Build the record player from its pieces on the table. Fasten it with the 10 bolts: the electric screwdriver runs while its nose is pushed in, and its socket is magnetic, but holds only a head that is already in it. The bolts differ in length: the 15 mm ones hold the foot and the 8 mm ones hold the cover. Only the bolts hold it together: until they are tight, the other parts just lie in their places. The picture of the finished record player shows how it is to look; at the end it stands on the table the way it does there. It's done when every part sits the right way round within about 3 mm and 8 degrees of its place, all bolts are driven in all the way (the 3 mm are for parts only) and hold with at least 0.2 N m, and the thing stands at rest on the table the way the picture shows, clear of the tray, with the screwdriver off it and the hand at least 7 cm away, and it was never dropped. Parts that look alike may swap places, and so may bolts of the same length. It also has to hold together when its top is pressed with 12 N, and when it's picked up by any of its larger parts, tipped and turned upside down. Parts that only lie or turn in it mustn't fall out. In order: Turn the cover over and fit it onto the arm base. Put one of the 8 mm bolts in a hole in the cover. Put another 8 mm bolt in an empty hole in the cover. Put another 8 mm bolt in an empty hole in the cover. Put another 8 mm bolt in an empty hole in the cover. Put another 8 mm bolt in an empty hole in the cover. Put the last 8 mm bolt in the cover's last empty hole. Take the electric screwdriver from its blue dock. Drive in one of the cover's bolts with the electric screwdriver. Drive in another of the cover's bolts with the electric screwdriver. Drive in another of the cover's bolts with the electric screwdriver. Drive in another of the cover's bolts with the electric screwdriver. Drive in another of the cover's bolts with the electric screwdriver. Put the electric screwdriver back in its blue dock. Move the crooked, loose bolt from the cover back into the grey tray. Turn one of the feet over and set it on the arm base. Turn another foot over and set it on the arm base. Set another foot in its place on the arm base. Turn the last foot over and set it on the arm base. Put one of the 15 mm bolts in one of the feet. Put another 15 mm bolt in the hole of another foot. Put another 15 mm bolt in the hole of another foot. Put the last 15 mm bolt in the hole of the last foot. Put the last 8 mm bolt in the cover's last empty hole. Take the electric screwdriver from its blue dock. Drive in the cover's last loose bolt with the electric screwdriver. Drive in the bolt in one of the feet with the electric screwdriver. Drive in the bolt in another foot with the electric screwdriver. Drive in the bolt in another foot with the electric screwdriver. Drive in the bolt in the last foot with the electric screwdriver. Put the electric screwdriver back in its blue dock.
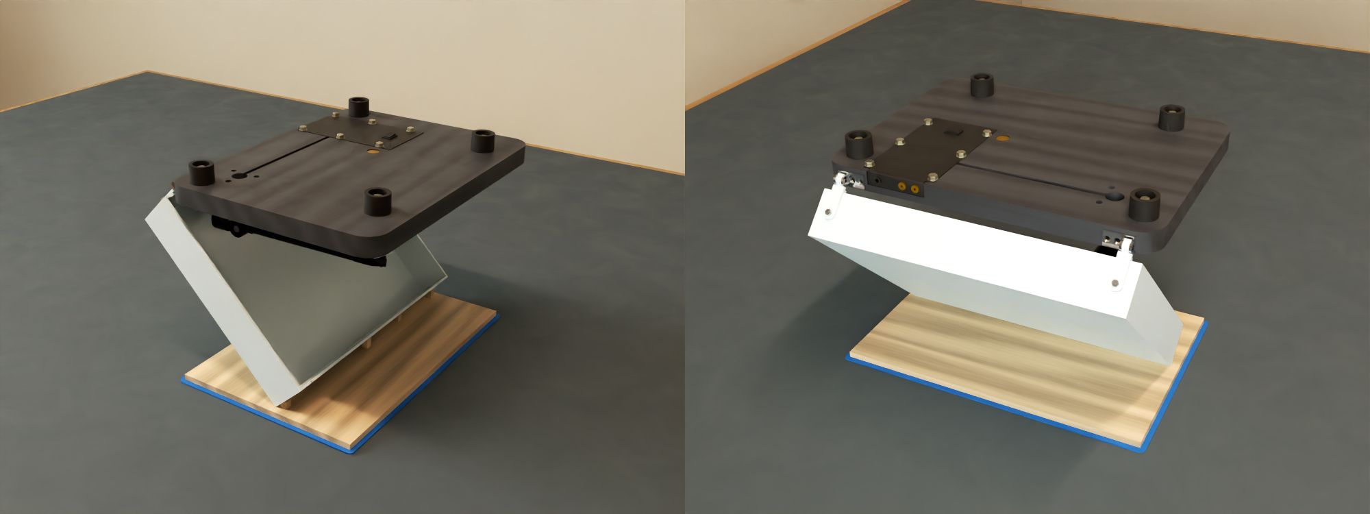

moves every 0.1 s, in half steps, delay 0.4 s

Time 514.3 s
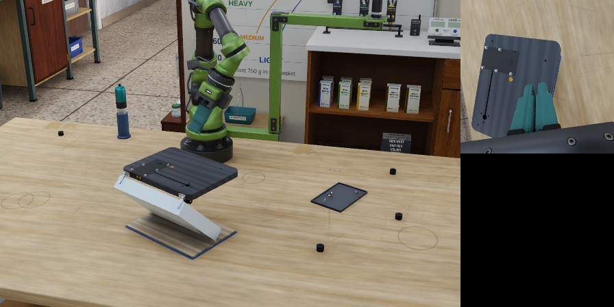C523 R474651632455589494535523591006e477582707

R610516529483534481500
R610522529485534481500
R608526527485534481500
R606530527488534479500
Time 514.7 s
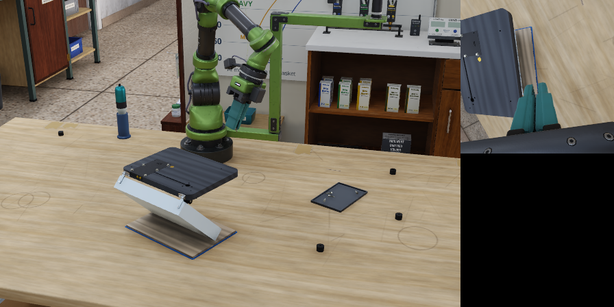C523 R498651638465593491559529575006e480582709

R604534526488532479500
R600542524489532481500
R599550522491532481500
R597556520492532479500
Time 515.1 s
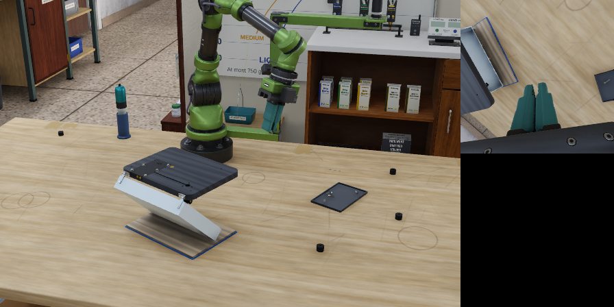C523 R522656644476596488579527554006e484583707

R593562517491530481500
R589568517493528481500
R581576516495526482500
R569584516495524484500
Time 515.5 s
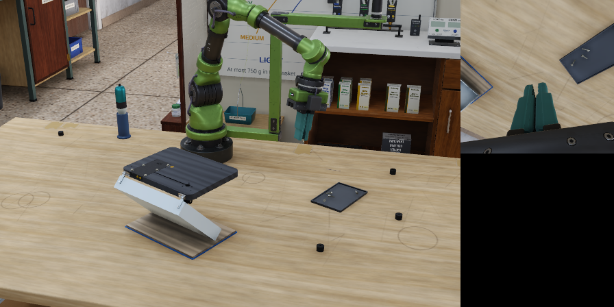C523 R544666649486598486593518532006e491585702

R555590510495520488500
R546594508497516490500
R532592505498510494500e537542467
R522586504498504496500
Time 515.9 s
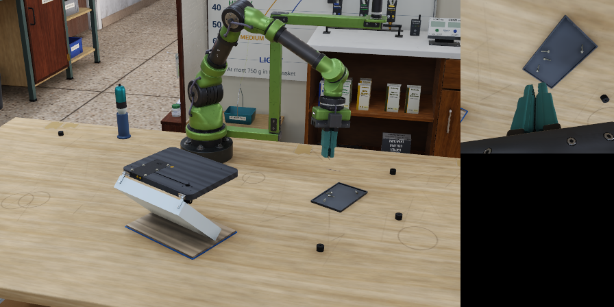C523 R562681653495598483599507511006e500591696

R512568501e520534474
R506546502
R500526500
R500512500
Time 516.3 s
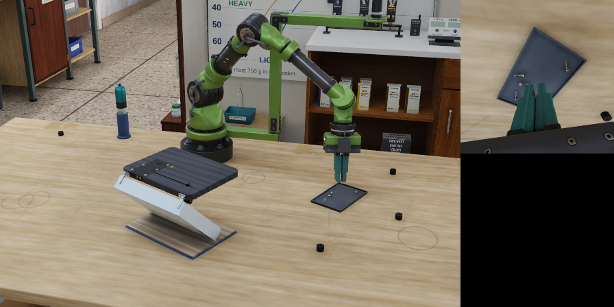C523 R571701655499598482600501501006e511600690

R498508498
R498508498500500500515
R498508498500500500509
hold
